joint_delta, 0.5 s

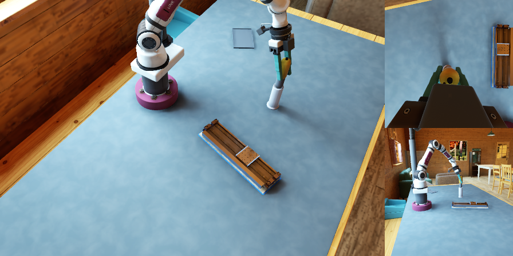R joints -34 28 98 -40 50 58, 426 201 173, 36 -12 -93, -33 -94 0, 34. Camera 606 -670 946, -33 51 -80, 84 55 0

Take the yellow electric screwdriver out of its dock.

R503491491510518477466
